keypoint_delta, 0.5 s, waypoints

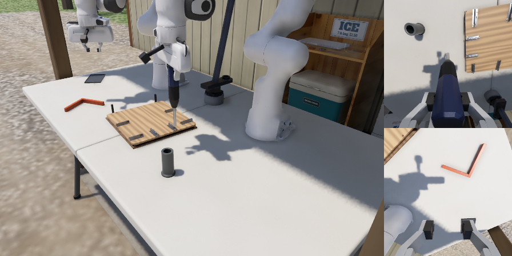R -463 322 1351, 0 100 0, -100 0 0, 40. L -61 296 905, 1 100 1, -44 0 90, 34. Camera 587, 0 48 88, 100 0 0

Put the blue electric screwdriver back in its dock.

R500500500 L486478355515500470484500529
